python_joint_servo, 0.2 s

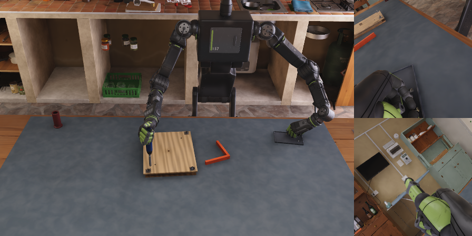R joints 29 24 -9 66 61 -1 42, 714 -336 252, 82 56 -8, 57 -80 21, 0, tips 65 95 80, 22 41 66, 5 42 70, -12 39 72, -29 44 70. L joints 21 52 -32 64 98 -87 -97, 349 383 -1, -22 -4 -98, -1 100 -4, 0, tips 18 -37 106, 19 -55 108, 6 -43 72, -10 -41 64, -21 -39 58. Torso joints 474. Base. Camera 1916 -252 1201, -82 0 -57, 0 100 1
right.servo_j([0.514, 0.422, -0.152, 1.156, 1.063, -0.011, 0.736])
right.gripper.move(0.000)
right.move_thumb(0.065, 0.095, 0.080)
right.move_index(0.022, 0.041, 0.066)
right.move_middle(0.005, 0.042, 0.070)
right.move_ring(-0.012, 0.039, 0.072)
right.move_little(-0.029, 0.044, 0.070)
left.servo_j([0.373, 0.903, -0.553, 1.111, 1.706, -1.519, -1.688])
left.gripper.move(0.000)
left.move_thumb(0.018, -0.037, 0.106)
left.move_index(0.019, -0.055, 0.108)
left.move_middle(0.006, -0.043, 0.072)
left.move_ring(-0.010, -0.041, 0.064)
left.move_little(-0.021, -0.039, 0.058)
torso.move(0.474)
base.move(0.000, 0.000, 0.000)

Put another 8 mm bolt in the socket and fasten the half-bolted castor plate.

right.servo_j([0.513, 0.414, -0.135, 1.159, 1.053, -0.026, 0.728])
right.move_thumb(0.064, 0.095, 0.079)
right.move_index(0.022, 0.042, 0.062)
right.move_middle(0.005, 0.043, 0.066)
right.move_ring(-0.011, 0.040, 0.067)
right.move_little(-0.029, 0.044, 0.069)
left.servo_j([0.371, 0.904, -0.551, 1.113, 1.709, -1.522, -1.699])
left.move_thumb(0.018, -0.038, 0.106)
left.move_index(0.018, -0.058, 0.108)
left.move_middle(0.006, -0.043, 0.074)
left.move_ring(-0.010, -0.041, 0.065)
